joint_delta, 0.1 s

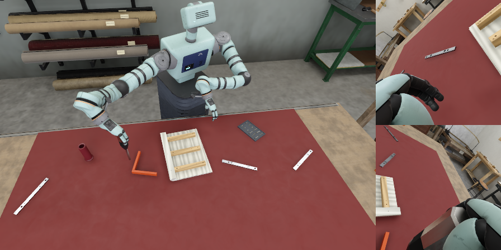R joints 53 82 10 49 128 -125 3, 487 -619 297, -3 9 -100, 94 35 0, 27, tips 13 20 104, 17 60 105, 4 58 104. L joints 81 13 -69 107 88 -143 155, 430 -88 96, 3 1 -100, -100 -7 -3, 47, tips 13 -8 105, 19 -71 106, 5 -64 104. Torso joints 180. Base. Camera 1072 -676 981, -55 37 -75, 54 84 1

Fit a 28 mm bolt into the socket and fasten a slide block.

R500501500501501499502485t503522493i500481494m500496499 L500500500501500500501510t500517499i495484499m500526466 B500500500
